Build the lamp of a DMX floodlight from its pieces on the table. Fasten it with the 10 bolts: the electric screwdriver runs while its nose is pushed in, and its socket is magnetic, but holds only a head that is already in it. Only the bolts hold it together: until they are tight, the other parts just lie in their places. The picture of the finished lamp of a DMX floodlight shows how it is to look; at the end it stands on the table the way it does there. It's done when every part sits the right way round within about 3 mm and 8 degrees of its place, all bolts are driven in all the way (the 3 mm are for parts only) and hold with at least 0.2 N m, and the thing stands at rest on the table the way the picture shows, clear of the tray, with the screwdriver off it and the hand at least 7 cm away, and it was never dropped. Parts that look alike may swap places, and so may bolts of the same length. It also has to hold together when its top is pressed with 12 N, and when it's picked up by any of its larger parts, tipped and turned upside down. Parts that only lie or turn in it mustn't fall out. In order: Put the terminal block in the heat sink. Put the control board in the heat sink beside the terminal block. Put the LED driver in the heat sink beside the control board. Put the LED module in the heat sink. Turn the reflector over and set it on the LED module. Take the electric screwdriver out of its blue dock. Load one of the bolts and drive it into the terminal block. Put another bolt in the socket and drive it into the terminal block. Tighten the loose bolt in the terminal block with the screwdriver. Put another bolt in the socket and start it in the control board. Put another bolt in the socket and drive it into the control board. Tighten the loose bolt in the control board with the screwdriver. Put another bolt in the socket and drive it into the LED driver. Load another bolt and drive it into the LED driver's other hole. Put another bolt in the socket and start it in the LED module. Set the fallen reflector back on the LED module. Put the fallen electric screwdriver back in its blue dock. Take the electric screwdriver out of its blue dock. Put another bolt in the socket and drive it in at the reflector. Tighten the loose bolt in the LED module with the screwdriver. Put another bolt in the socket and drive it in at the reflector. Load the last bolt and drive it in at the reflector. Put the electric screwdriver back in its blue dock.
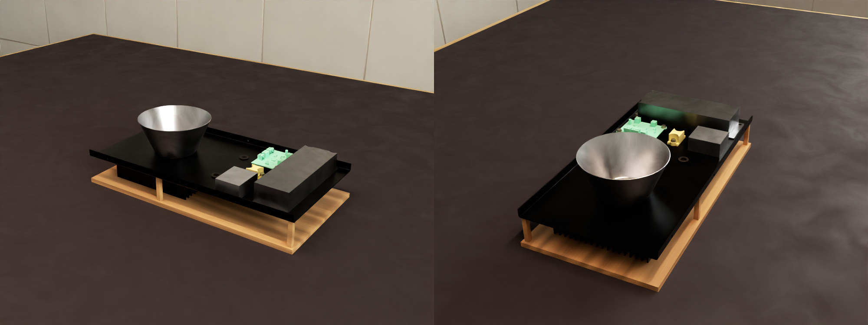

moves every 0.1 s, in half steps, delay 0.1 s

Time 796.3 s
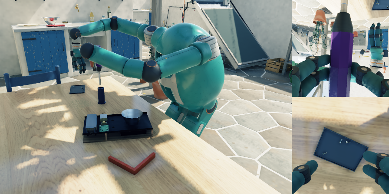C523 R388613626500600500566500425069t500456644i512543645m488542645e445542674 L435575564498529596400503497025t500521645i512478646m488479646e505571484

L498506525522500503500
L500500514513498502500
hold
hold
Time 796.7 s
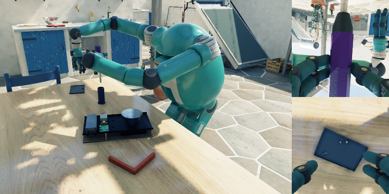C523 R388613626500600500566500425069t500456644i512543645m488542645e445542674 L434576569497515599400501497025t500521645i512478646m488479646e506580488

hold
L500500500
hold
hold
hold
Li500523491
hold
hold
L500498500
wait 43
L500502500
L501510503494500501500
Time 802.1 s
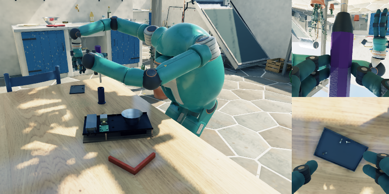C523 R388613626500600500566500425069t500456644i512543645m488542645e445542674 L434576569497514599400502496025t500521645i512478646m488479646e506581488

L501520503488500500500
L502524501487500498500
L502522501488500500500
L500514500
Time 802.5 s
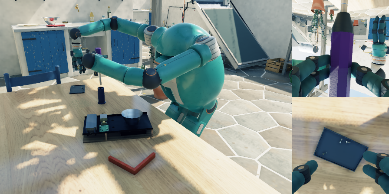C523 R388613626500600500566500425069t500456644i512543645m488542645e445542674 L434580569497521598400502496025t500521645i512478646m488479646e506580487

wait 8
Lt500476490
hold
L502500501
L502510501
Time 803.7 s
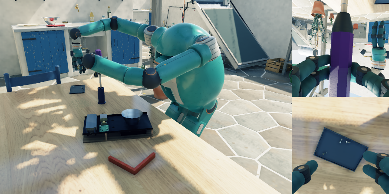C523 R388613626500600500566500425069t500456644i512543645m488542645e445542674 L434582569497523597400501496025t500521645i512478646m488479646e506579487

L501522498i500523490
L500540500
L500554500
L500560500
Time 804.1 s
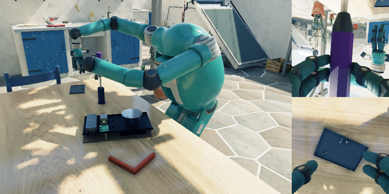C523 R388613626500600500566500425069t500456644i512543645m488542645e445542674 L434587569497523597400501496025t500521645i512479646m488480646e506582488

L500558500
L502546501
L501534498
L501516498
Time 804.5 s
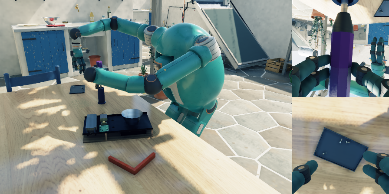C523 R388613626500600500566500425069t500456644i512543645m488542645e445542674 L434599569497523597400501496025t500521645i512479646m488480646e508588490

hold
hold
hold
hold
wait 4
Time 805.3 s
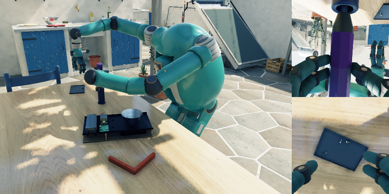C523 R388613626500600500566500425069t500456644i512543645m488542645e445542674 L434601569497523597400501496025t500521645i512479646m488480646e508589490

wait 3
L498502499
L498506499
L500510500
L503512499
L501512498
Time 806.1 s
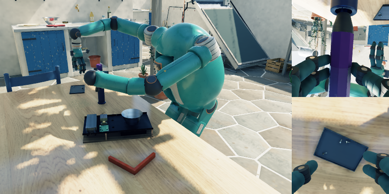C523 R388613626500600500566500425069t500456644i512543645m488542645e445542674 L434602569497523597400501496025t500521645i512479646m488480646e508589491

L500512500
hold
hold
hold
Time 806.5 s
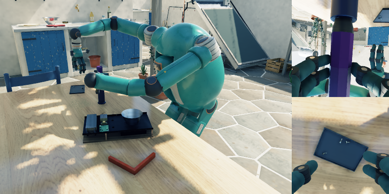C523 R388613626500600500566500425069t500456644i512543645m488542645e445542674 L434605569497523597400501496025t500521645i512479646m488480646e508590492

hold
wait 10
L500500500t500487496i500512496m500510497
Lt500501500i500501500m500501500
Lt500501500i500499500m500499500
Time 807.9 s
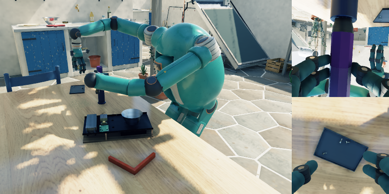C523 R388613626500600500566500425069t500456644i512543645m488542645e445542674 L434605569497523597400501496026t500522645i512478646m488479646e508590491

Lt500502500i500497500m500497500
Lt500502500i500496500m500496500
Lt500508500i500492500m500492500
Lt500516499i500484500m500484500
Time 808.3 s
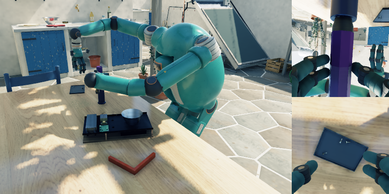C523 R388613626500600500566500425069t500456644i512543645m488542645e445542674 L434605569497523597400501496033t500525646i512475646m488476646e508590492

Lt500518500i500484500m500483500
Li500488500m500487500
Lt500506500
hold
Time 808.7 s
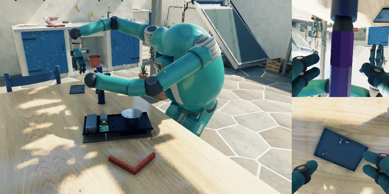C523 R388613626500600500566500425069t500456644i512543645m488542645e445542674 L434605569497523597400501496067t500543646i512459646m488459646e508590492

hold
Li500499500
hold
L502498494
L502496482
L500492464
L499486442
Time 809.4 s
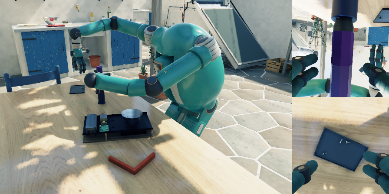C523 R388613626500600500566500425069t500456644i512543645m488542645e445542674 L435604567497523597400501496069t500544645i512457646m488458646e509590491

L501482429
L502482427
L500484438
L501488455
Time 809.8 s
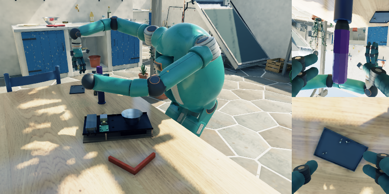C523 R388613626500600500566500425069t500456644i512543645m488542645e445542674 L435601554497523597400501496069t500544645i512457646m488458646e511587485

L501494477
L499498490
hold
hold
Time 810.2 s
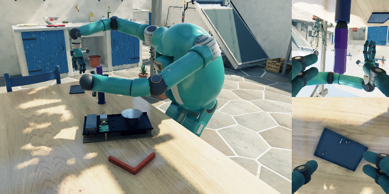C523 R388613626500600500566500425069t500456644i512543645m488542645e445542674 L435599547497523597400501496069t500544645i512457646m488458646e511586483

hold
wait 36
L500500500498500499500t500497500i500503500m500504500
L500498500493500500500m500503500
L500492500486500503500t500488499i500509500m500509500
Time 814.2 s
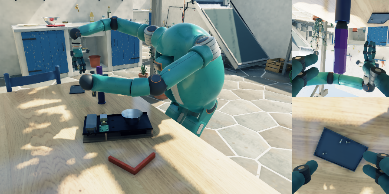C523 R388613626500600500566500425069t500456644i512543645m488542645e445542674 L435599547497524597400502496067t500543645i512458646m488459646e511585483

L500484500472502506500t500479496i500516498m500515498
L499478502460504507500t500479496i500517498m500517498
L501474503451504509500t500507501i500496500m500496500
L501472506447506508500
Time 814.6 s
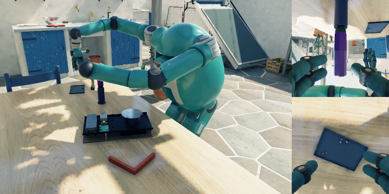C523 R388613626500600500566500425069t500456644i512543645m488542645e445542674 L435597547497542591400498498036t500525643i512472645m488472645e510577480

L500472507442508508500
L499472509441508507500
L500472512442508505500
L499472516442510505500
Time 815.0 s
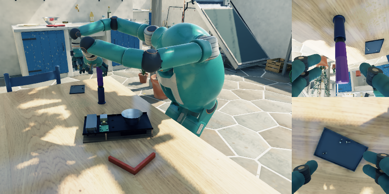C523 R388613626500600500566500425069t500456644i512543645m488542645e445542674 L435592548498574567400493505059t500539645i512462646m488463646e505559482

L500474522442512505500
L500474526443512503500
L500474540441510502500
L498478554444510502500
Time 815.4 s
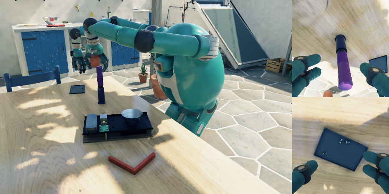C523 R388613626500600500566500425069t500456644i512543645m488542645e445542674 L435586552499597525402495517060t500539645i512462646m488462646e498542495

L500486569461508501500
L500496577478504500500
L498500561
L498502539
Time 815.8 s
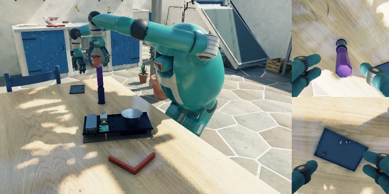C523 R388613626500600500566500425069t500456644i512543645m488542645e445542674 L435584566500600500403500522060t500539645i512462646m488462646e494533518

L500502519
hold
L500500500500502500500
L500500500
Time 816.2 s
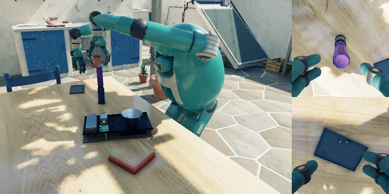C523 R388613626500600500566500425069t500456644i512543645m488542645e445542674 L434584570500600500403500522060t500539645i512462646m488462646e493533524

hold
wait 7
L500508500
L498518499
L497540501
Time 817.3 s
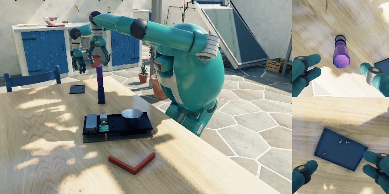C523 R388613626500600500566500425069t500456644i512543645m488542645e445542674 L434585570500600500403500523060t500539645i512462646m488462646e493533524

L499560502
L502576501500498500500
L500580500
L500574500
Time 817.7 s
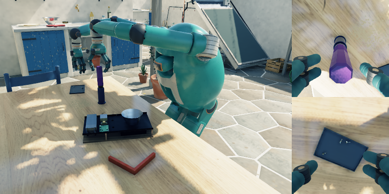C523 R388613626500600500566500425069t500456644i512543645m488542645e445542674 L434594570500600500403500523060t500539645i512462646m488462646e492539522

L500558500
L500542500
L500532500
L500518500
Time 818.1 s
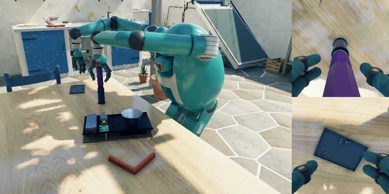C523 R388613626500600500566500425069t500456644i512543645m488542645e445542674 L434608570500600500402500522060t500539645i512462646m488462646e491546522

hold
hold
L500500500t500494500i500506500m500506500
Lt500488500i500512500m500512500
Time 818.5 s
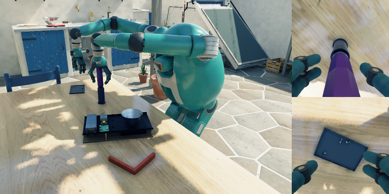C523 R388613626500600500566500425069t500456644i512543645m488542645e445542674 L434612570500600500402500522060t500539645i512462646m488462646e491548521

Lt500488500
Lt500488500i500512500m500511500
Lt500489500i500511500m500511500
Lt500495499i500503500m500503500
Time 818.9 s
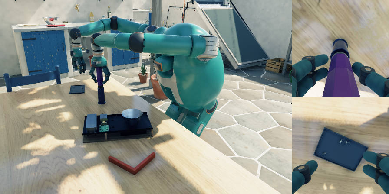C523 R388613626500600500566500425069t500456644i512543645m488542645e445542674 L434612570500600500402500522033t500525646i512475646m488475646e491548521

Lt500487495i500509497m500509497
Lt500480491i500514495m500514495
Lt500479491i500516494m500516494
Lt500479491i500517494m500518494
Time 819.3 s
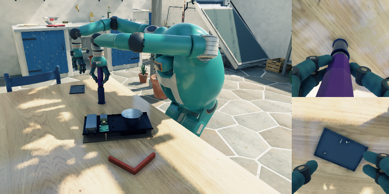C523 R388613626500600500566500425069t500456644i512543645m488542645e445542674 L434612570500600500402500522023t500519644i512479646m488479646e491548522

hold
Lt500478491i500518494m500519494
Lt500479491
Li500517494m500518493
Lt500480491m500517493
Lt500481492i500516494m500516494
hold
Li500515495
Lt500482493
hold
Lm500515495
Lt500482493i500514495
Lt500483493
